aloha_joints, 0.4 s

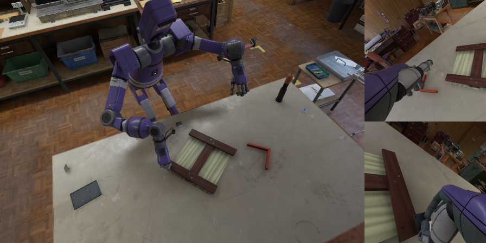R joints 68 46 -43 100 24 -81 61, 582 -288 53, 1 -3 -100, 91 -42 2, 0, tips 18 37 106, 18 58 107, 7 45 63, -10 43 56. L joints 97 47 -38 105 66 -94 22, 561 209 294, 0 0 -100, -94 34 1, 0, tips 65 -96 80, 23 -81 105, 5 -84 111, -13 -79 106. Torso joints 382. Base. Camera 1083 -491 1119, -51 33 -79, 60 80 -5
[1.698, 0.824, -0.657, 1.828, 1.144, -1.641, 0.384, 0.00, 0.065, -0.096, 0.080, 0.023, -0.081, 0.105, 0.005, -0.084, 0.111, -0.013, -0.079, 0.106, 1.192, 0.811, -0.757, 1.745, 0.423, -1.410, 1.066, 0.00, 0.018, 0.037, 0.106, 0.018, 0.058, 0.107, 0.007, 0.045, 0.063, -0.010, 0.043, 0.056, 0.382, 0.000, 0.000, 0.000]

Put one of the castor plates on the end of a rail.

[1.698, 0.824, -0.657, 1.829, 1.144, -1.642, 0.384, 0.00, 0.065, -0.096, 0.080, 0.023, -0.080, 0.104, 0.005, -0.084, 0.111, -0.014, -0.079, 0.105, 1.216, 0.728, -0.784, 1.690, 0.371, -1.427, 1.084, 0.00, 0.018, 0.040, 0.104, 0.020, 0.054, 0.106, 0.007, 0.045, 0.062, -0.010, 0.043, 0.056, 0.382, 0.000, 0.000, 0.000]
